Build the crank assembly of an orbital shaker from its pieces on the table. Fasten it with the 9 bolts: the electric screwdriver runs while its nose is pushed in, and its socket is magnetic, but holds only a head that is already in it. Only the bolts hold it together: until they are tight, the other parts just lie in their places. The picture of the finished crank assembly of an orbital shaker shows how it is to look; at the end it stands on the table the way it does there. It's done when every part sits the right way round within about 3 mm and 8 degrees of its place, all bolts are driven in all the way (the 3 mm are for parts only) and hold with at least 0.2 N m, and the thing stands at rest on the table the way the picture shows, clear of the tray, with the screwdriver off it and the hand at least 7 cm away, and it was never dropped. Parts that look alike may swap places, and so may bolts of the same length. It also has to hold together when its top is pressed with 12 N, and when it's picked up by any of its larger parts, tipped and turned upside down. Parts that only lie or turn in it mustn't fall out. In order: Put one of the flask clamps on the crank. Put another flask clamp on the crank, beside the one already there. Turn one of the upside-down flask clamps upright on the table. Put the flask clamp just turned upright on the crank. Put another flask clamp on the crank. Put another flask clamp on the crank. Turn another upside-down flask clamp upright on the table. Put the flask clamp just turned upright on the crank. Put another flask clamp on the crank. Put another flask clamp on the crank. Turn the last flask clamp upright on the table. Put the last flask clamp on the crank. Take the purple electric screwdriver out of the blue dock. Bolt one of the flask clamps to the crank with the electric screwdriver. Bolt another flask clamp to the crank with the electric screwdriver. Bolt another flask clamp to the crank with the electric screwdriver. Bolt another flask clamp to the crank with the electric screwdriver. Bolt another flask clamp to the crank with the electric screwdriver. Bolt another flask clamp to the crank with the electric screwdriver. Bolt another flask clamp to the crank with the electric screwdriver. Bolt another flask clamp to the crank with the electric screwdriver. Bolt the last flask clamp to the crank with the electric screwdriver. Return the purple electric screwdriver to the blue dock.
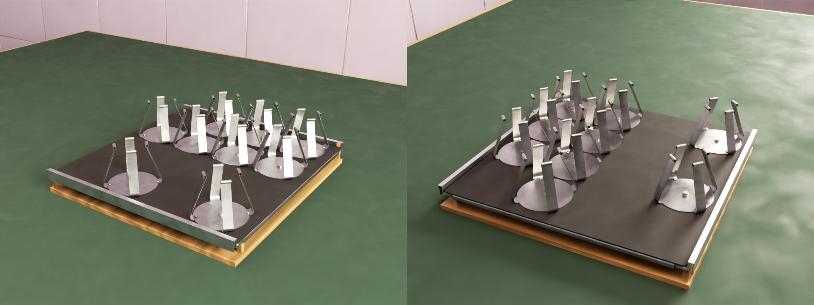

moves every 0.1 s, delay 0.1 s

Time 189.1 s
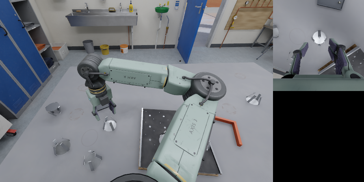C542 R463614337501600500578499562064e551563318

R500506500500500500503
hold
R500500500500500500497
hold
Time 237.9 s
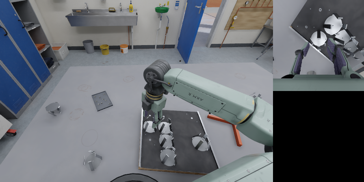C542 R516614331500600500564500423057e584563271

R468479501507495496500
R454492501511493495505e482481533
R447500502512492495500
R447502503512491494503
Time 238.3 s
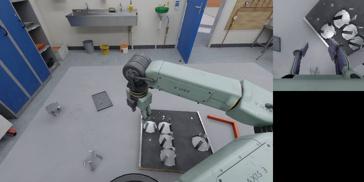C542 R501607331505599512571505429063e579555280

R448501503513491494500e464477543
R449500502513492495500e461491548
R449499501512491495503e455495550
R449500501512491495506e449500550
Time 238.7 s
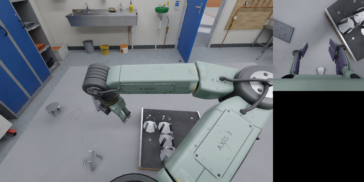C542 R478607332512594532580510440068e563546300

R449500501513492495500e443496543
R448500501513491495503
R448500502513491494500e434490530
R448501501512491494500e431501530
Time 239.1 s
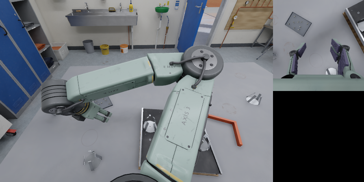C542 R456606333514586550588513453076e539543318

R446501501512491494500
R446500502513491495506
R445499501513491495500
R446500501513491494504
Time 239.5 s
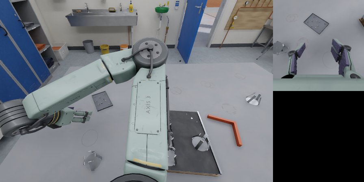C542 R433607334514573567594512467083e509541328

R446500501513491494500
R447499500512491494503
R446499500512491495500
R447500501513491495500
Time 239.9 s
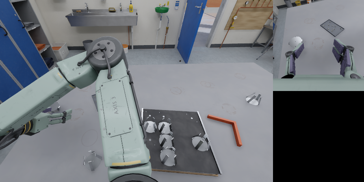C542 R410607334511559580598507481088e481540326

R447502502513491494500
R451505504512492494504
R464514509512493496500
R477525514511495497500
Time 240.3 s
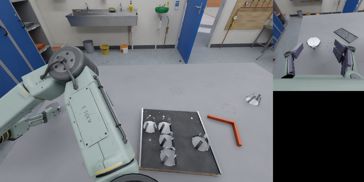C542 R388608335505542591600501493093e459543320

R491532517509497499500
R499532517508499500500
R503525513505500500500
R502518509503500500500
